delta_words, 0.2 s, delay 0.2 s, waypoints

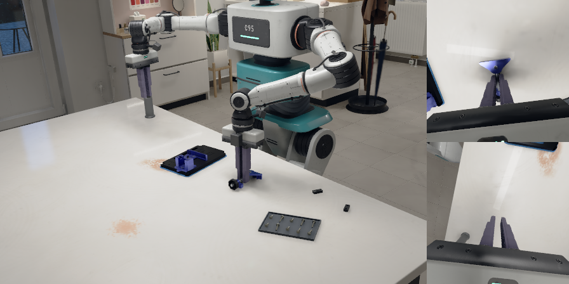R -303 525 1805, 0 100 0, -66 0 -75, 15. L 53 684 1333, -3 100 -5, 79 -1 -62, 9. Base. Camera 703, -2 38 92, 100 6 0

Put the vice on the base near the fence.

R right 0 tipright 1 open 1 L left 4 up 42 away 9 ccw 7 close 9 B500500500
